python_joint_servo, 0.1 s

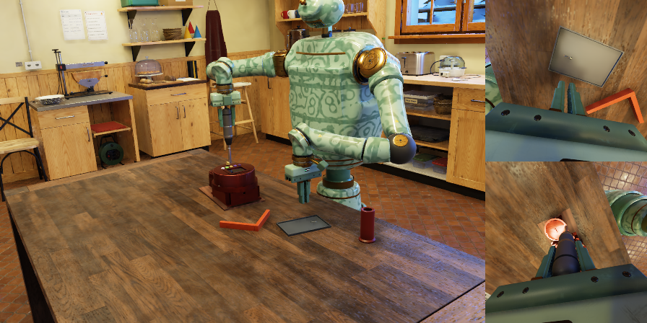R joints 86 60 -77 131 128 -118 40, 364 -241 265, 0 0 -100, -94 35 0, 36. L joints 34 41 -54 119 89 -123 3, 355 194 72, -1 0 -100, 99 -15 -1, 7. Torso joints 351. Base. Camera 1244 1215 615, -52 -80 -29, -83 56 -6
right.servo_j([1.497, 1.055, -1.349, 2.278, 2.240, -2.063, 0.693])
right.gripper.move(0.036)
left.servo_j([0.589, 0.719, -0.935, 2.076, 1.558, -2.141, 0.052])
left.gripper.move(0.007)
torso.move(0.351)
base.move(0.000, 0.000, 0.000)

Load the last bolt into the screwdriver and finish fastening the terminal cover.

right.servo_j([1.502, 1.055, -1.349, 2.279, 2.247, -2.067, 0.696])
right.gripper.move(0.026)
left.servo_j([0.557, 0.745, -0.916, 2.084, 1.533, -2.117, -0.408])
left.gripper.move(0.009)
